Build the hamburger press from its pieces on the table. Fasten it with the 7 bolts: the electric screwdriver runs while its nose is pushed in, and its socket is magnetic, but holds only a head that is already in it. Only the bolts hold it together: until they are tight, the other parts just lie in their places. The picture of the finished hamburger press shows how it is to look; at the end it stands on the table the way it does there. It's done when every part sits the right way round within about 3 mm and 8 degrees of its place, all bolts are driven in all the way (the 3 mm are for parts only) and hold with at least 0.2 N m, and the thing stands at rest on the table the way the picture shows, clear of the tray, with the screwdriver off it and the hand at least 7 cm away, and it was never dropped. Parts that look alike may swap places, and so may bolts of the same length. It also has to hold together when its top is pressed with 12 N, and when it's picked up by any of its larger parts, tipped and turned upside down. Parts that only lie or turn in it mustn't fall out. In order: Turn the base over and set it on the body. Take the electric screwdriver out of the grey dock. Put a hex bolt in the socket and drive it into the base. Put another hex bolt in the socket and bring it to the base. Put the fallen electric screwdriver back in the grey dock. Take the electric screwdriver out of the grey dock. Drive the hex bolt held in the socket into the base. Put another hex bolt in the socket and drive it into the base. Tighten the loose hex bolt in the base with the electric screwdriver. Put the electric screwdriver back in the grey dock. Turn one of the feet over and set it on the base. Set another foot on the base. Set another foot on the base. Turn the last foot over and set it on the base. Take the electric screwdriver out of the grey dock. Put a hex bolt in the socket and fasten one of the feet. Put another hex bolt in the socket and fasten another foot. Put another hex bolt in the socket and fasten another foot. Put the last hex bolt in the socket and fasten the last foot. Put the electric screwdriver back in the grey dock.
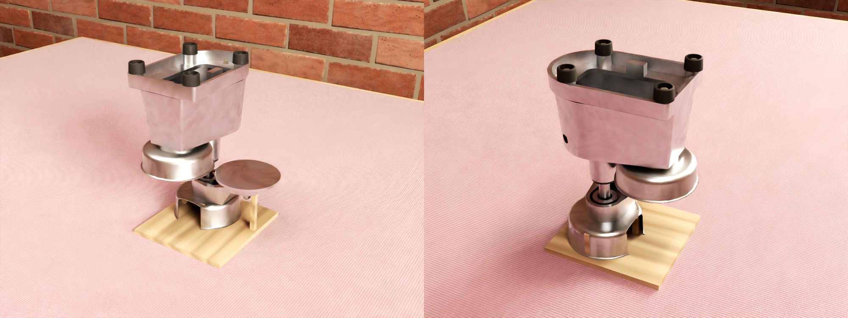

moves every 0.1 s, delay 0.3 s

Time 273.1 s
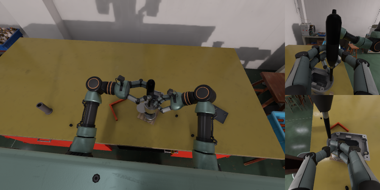C558 R517648326425564515520500598000t500500641i512502644m488502644e552631242 L505617327599504487487501401026t500521645i512478646m488478646e440631256

R500501500
R500501499
hold
hold
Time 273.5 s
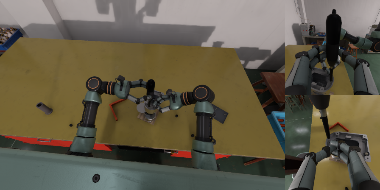C558 R517649326424564515520500598000t500500641i512502644m488502644e552631242 L505617327599504487487501401026t500521645i512478646m488478646e440631257

hold
hold
hold
R500500499
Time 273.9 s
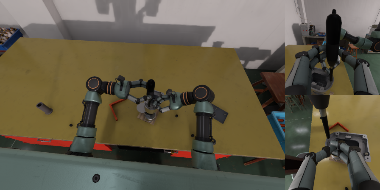C558 R517649326424564515520500598000t500500641i512502644m488502644e552631242 L505617327599504487487501401026t500521645i512478646m488478646e440631257

hold
hold
hold
hold
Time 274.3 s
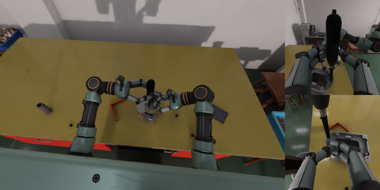C558 R517649326425564515520500598000t500500641i512502644m488502644e552631242 L505617327599504487487501401026t500521645i512478646m488478646e440631257

R500499499
hold
R500500499
hold
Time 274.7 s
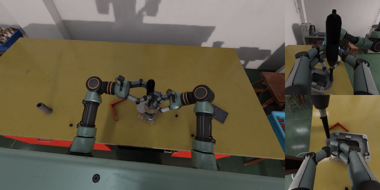C558 R517649326425564515520500598000t500500641i512502644m488502644e552631242 L505617327599504487487501401026t500521645i512478646m488478646e440631257

hold
hold
hold
hold
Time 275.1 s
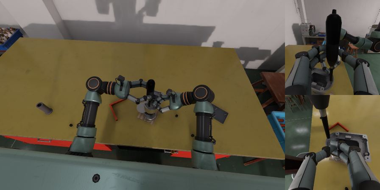C558 R517649326425564515520500598000t500500641i512502644m488502644e552631242 L505617327599504487487501401026t500521645i512478646m488478646e440631257

hold
hold
hold
hold
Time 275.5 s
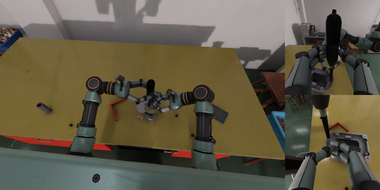C558 R517649326424564515520500598000t500500641i512502644m488502644e552631242 L505617327599504487487501401026t500521645i512478646m488478646e440631257

hold
hold
hold
hold
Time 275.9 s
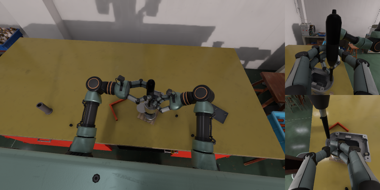C558 R517649326424564515520500598000t500500641i512502644m488502644e552631242 L505617327599504487487501401026t500521645i512478646m488478646e440631257

hold
hold
hold
hold
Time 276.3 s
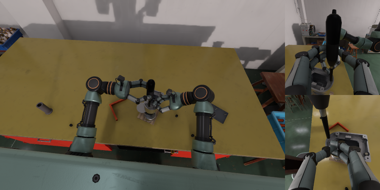C558 R517649326425564515520500598000t500500641i512502644m488502644e552631242 L505617327599504487487501401026t500521645i512478646m488478646e440631257

hold
hold
hold
hold
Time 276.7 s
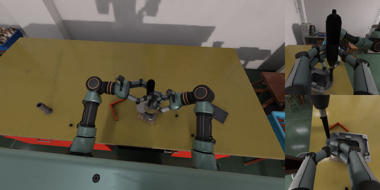C558 R517649326425564515520500598000t500500641i512502644m488502644e552631242 L505617327599504487487501401026t500521645i512478646m488478646e440631257

R499499499
hold
R498499500
hold
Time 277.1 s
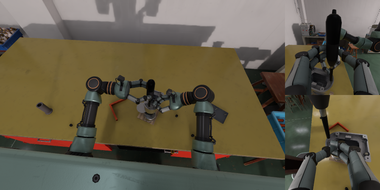C558 R516649326425564515520500598000t500500641i512502644m488502644e552631242 L505617327599504487487501401026t500521645i512478646m488478646e440631257

hold
R499499499
hold
hold
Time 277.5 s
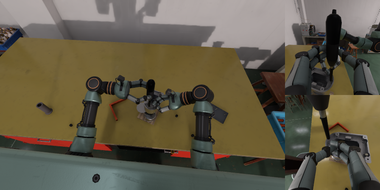C558 R516649326425564515520500598000t500500641i512502644m488502644e551631242 L505617327599504487487501401026t500521645i512478646m488478646e440631256

hold
hold
hold
hold
hold
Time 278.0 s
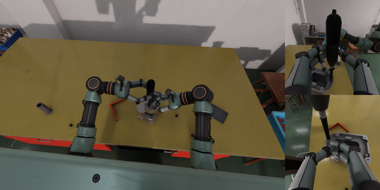C558 R516649327425564515520500598000t500500641i512502644m488502644e550631242 L505617327599504487487501401026t500521645i512478646m488478646e440631256

hold
hold
hold
hold
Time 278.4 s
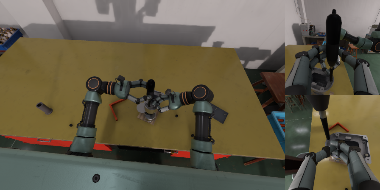C558 R516649326425564515520500598000t500500641i512502644m488502644e551631242 L505617327599504487487501401026t500521645i512478646m488478646e440631256

hold
hold
hold
hold
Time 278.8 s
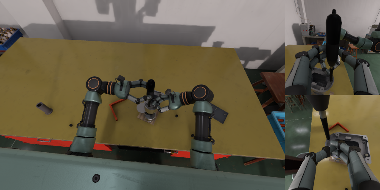C558 R516649326425564515520500598000t500500641i512502644m488502644e551631242 L505617327599504487487501401026t500521645i512478646m488478646e440631256

hold
hold
hold
hold
